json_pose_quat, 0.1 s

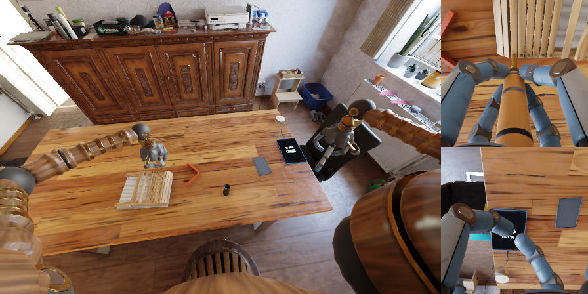R 518 -632 318, 0 -1 -100, 70 71 0, 9, tips 0 -15 163, 146 0 158, 0 14 163, -146 0 158. L 667 286 177, 1 0 -100, -63 77 -1, 25, tips 0 23 179, 23 0 179, 0 -21 178, -21 0 179. Base. Camera 110 -13 992, 61 -9 -79, -14 -99 0
{"right": {"position": [0.518, -0.632, 0.318], "rotation": [0.004, 0.380, 0.925, -0.003], "gripper": 0.009, "thumb": [0.000, -0.015, 0.163], "index": [0.146, 0.000, 0.158], "middle": [0.000, 0.014, 0.163], "ring": [-0.146, 0.000, 0.158]}, "left": {"position": [0.667, 0.286, 0.177], "rotation": [0.004, -0.336, 0.942, -0.004], "gripper": 0.025, "thumb": [0.000, 0.023, 0.179], "index": [0.023, 0.000, 0.179], "middle": [0.000, -0.021, 0.178], "ring": [-0.021, 0.000, 0.179]}, "base": [0.000, 0.000, 0.000]}

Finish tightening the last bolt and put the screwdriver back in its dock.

{"right": {"gripper": 0.010, "index": [0.145, 0.000, 0.158], "middle": [0.000, 0.015, 0.163]}, "left": {"position": [0.667, 0.285, 0.174], "rotation": [0.005, -0.336, 0.942, -0.005], "gripper": 0.010, "thumb": [0.000, 0.010, 0.172], "index": [0.003, 0.000, 0.169], "middle": [0.000, -0.004, 0.169], "ring": [-0.001, 0.001, 0.168]}}
